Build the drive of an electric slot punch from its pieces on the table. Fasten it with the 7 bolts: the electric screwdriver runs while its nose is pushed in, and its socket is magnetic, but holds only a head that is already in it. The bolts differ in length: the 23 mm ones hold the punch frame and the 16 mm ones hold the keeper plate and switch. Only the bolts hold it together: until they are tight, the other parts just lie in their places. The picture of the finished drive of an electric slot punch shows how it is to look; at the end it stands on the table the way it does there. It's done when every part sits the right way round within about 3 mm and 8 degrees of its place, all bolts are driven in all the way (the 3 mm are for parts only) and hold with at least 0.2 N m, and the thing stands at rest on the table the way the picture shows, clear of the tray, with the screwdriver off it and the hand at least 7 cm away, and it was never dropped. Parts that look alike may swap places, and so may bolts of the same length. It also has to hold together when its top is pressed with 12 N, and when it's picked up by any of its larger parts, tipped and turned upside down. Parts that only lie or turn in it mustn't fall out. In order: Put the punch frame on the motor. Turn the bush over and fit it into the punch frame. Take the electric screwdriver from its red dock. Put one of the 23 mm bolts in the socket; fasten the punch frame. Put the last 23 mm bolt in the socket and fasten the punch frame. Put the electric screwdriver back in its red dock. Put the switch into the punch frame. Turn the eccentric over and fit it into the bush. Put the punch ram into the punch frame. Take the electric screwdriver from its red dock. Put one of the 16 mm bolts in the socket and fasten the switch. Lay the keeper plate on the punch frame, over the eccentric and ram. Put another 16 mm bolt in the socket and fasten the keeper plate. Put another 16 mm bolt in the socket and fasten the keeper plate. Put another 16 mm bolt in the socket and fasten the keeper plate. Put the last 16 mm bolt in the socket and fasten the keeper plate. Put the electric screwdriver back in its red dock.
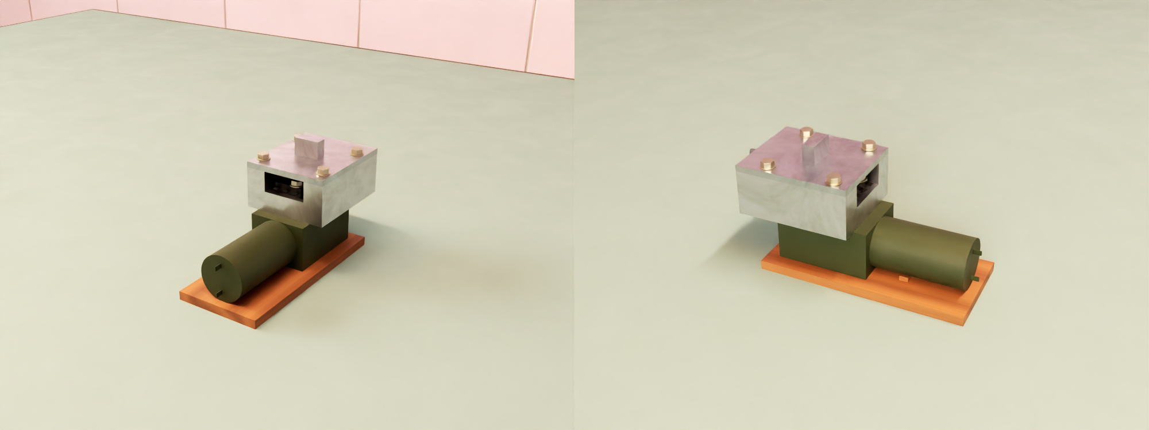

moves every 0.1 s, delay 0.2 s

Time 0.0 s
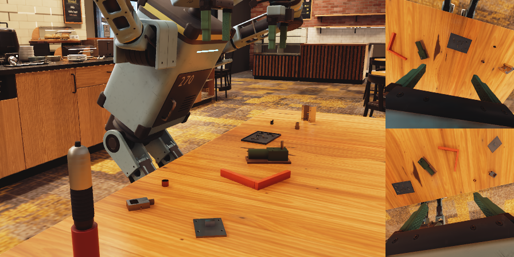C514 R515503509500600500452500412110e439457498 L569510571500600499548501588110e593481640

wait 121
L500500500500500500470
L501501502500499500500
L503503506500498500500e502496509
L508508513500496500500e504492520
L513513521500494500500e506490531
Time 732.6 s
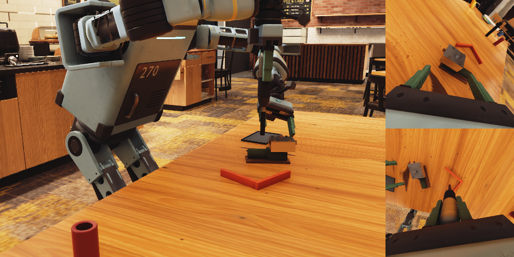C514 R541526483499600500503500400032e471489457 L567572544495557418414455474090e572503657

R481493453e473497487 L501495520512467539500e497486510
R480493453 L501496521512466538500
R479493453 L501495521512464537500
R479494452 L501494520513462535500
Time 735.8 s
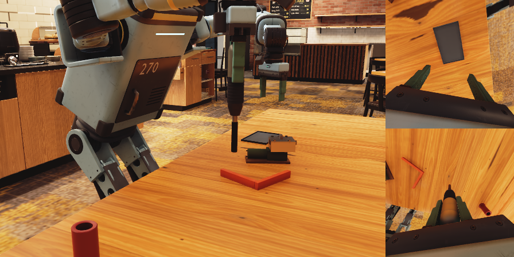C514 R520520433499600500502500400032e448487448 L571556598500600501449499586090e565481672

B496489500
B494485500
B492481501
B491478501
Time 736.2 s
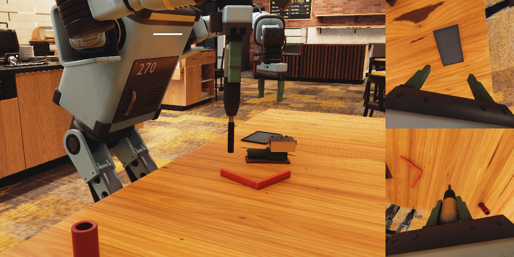C514 R517520431499600500502500400032e446487446 L569556596500600501449499586090e563481670

B490475500
B488472500
B487470501
B486468501
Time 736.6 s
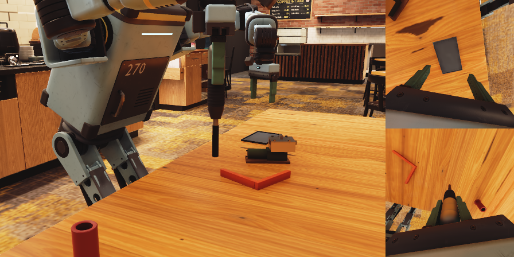C514 R508520423499600500502500400032e436487438 L559557588500600501449499586090e552481662

B485465501
B485464501
B485463500
B484463500
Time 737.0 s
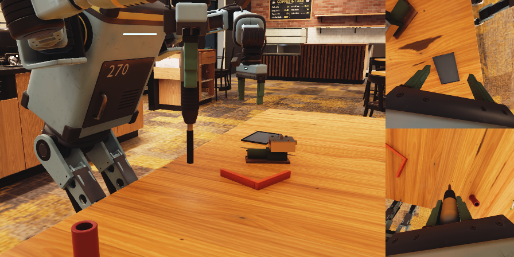C514 R497520414499600500503500400032e426487430 L547556580500600501449499586090e542481655

B484463501
B484463501
B485464501
B486465501
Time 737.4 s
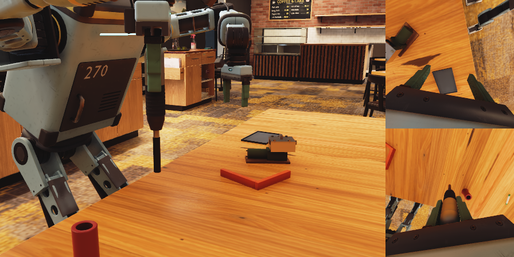C514 R481520402499600500503500400032e409487416 L531556567500600501449499586090e524481641

B486467501
B487470500
B488472500
B489475500
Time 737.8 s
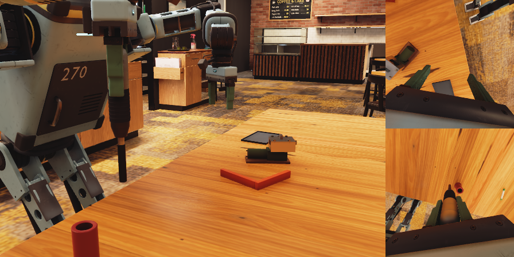C514 R469520392499600500503500400032e397487407 L519556558500600501448499586090e512481632

B491478501
B493482501
B494486500
B495489500
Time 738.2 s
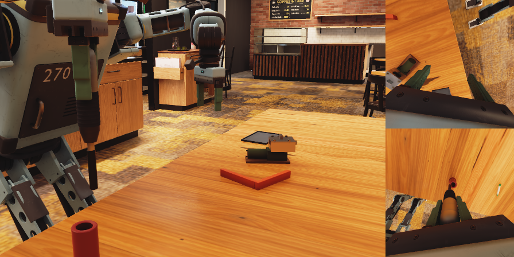C514 R460520385499600500503500400032e389487400 L510556551500600501448499586090e503481625

B497493500
hold
hold
L501501501
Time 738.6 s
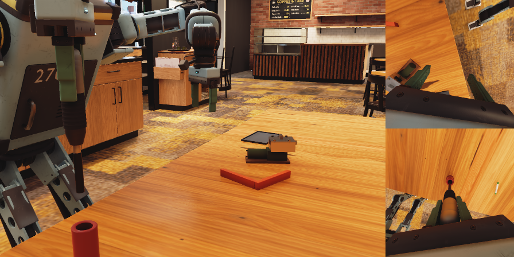C514 R457520383499600500503500400032e386487398 L507556549500600501448499586090e500481623

hold
hold
hold
hold
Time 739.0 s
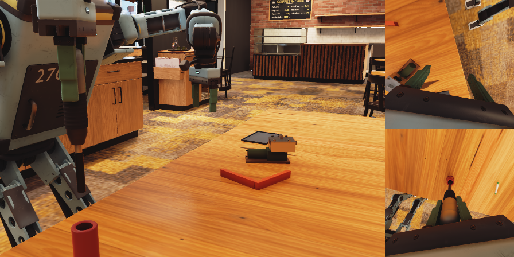C514 R458520383499600500503500400032e386487398 L508556549500600501448499586090e500481623

hold
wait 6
R500505500
R501513499
R500518498
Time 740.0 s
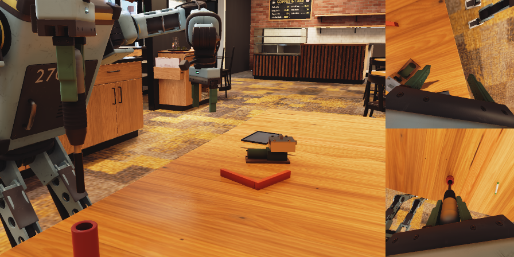C514 R458520383499600500503500400032e386487398 L508556549500600501448499586090e500481623

R500518498
R499512499
hold
R500499500
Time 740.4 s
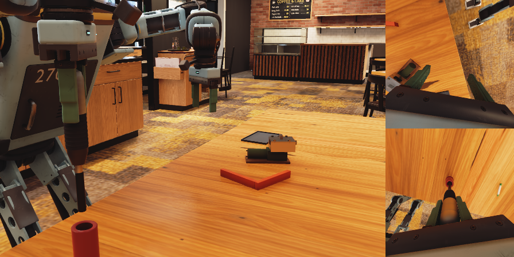C514 R458529382499600500503500400032e385491397 L508556549500600501448499586090e500481623

hold
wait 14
R500500500
R501501500
R501505501
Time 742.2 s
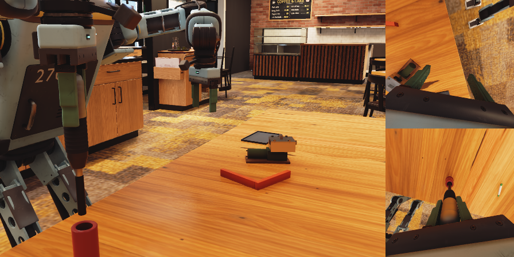C514 R458529382499600500503500400032e385491397 L508556549500600501448499586090e500481623

R500511501
R500518500
R499523499
R499526499
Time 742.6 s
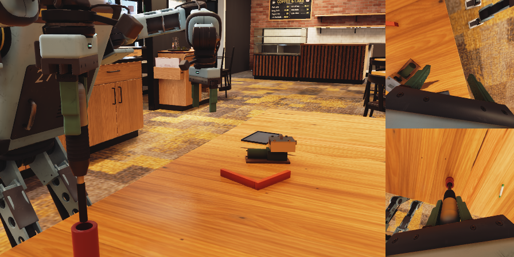C514 R458534382499600500503500400032e385493397 L508556549500600501448499586090e500481623

R499527500
R500524501e498507499
R501521501
R501515501
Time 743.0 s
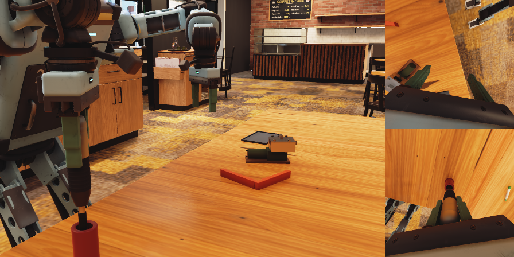C514 R458546382499600500503500400032e383498396 L508556549500600501448499586090e500481623

R500510501
R500508501
R500508500
R500507499
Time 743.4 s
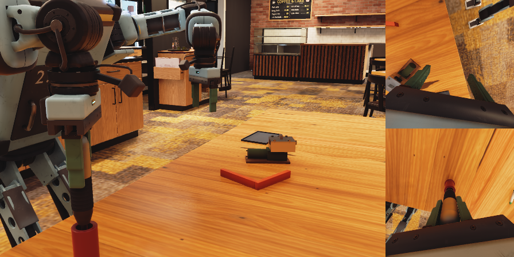C514 R458552383499600500503500400032e383500396 L508556549500600501448499586090e500481623

R500505500
R500503500
R500501500
R500500500
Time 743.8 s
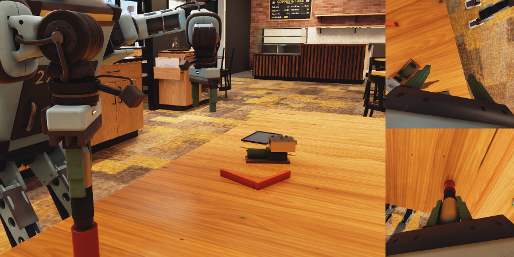C514 R458555382499600500503500400032e383501396 L508556549500600501448499586090e500481623

hold
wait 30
R500501500500500500526
hold
hold
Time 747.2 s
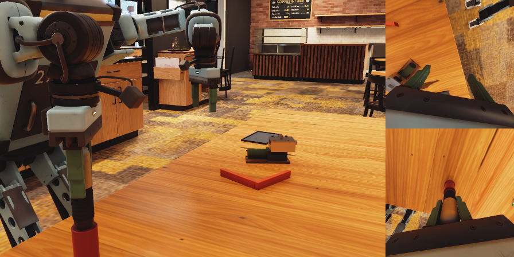C514 R458555382499600500503500400039e383501396 L508556549500600501448499586090e500481623

hold
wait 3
R500498500
R500495500
R499487500
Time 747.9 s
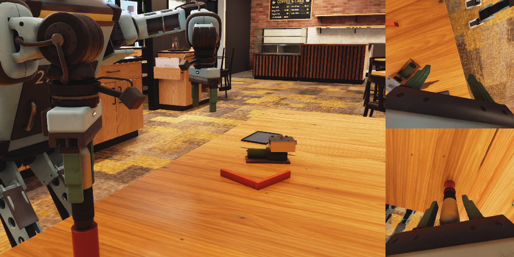C514 R458555382499600500503500400058e383501396 L508556549500600501448499586090e500482623

R499477499
R500465500e501484501
R500458502
R501460501
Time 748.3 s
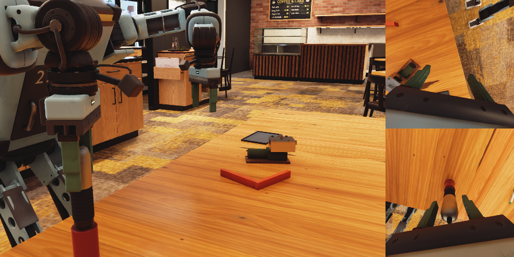C514 R458547382499600500503500400058e383497396 L508556549500600501448499586090e500481623

R501469500
R501477499
R500487500
R500495500
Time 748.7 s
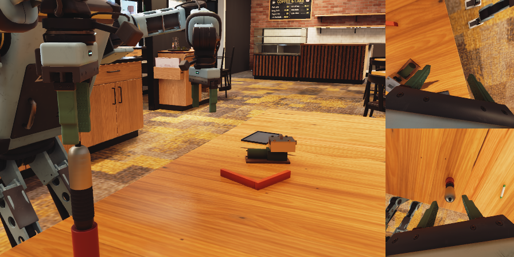C514 R458532383499600500503500400058e385492397 L508557549500600501448499586090e500481623

hold
hold
hold
hold
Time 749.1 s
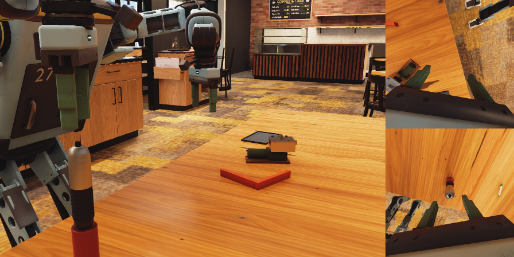C514 R458529382499600500503500400058e385491397 L508556549500600501448499586090e500481623

hold
hold
hold
hold
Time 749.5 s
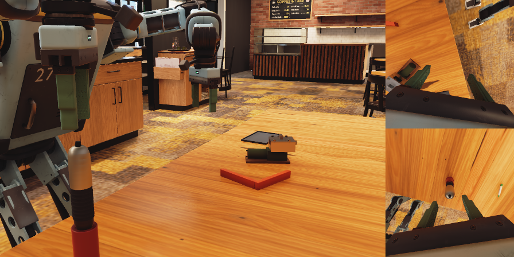C514 R458529382499600500503500400058e385491397 L508556549500600501448499586090e500481623

hold
hold
hold
hold
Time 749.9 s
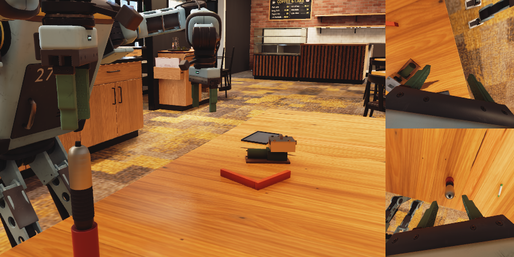C514 R458529382499600500503500400058e385491397 L508556549500600501448499586090e500481623

done
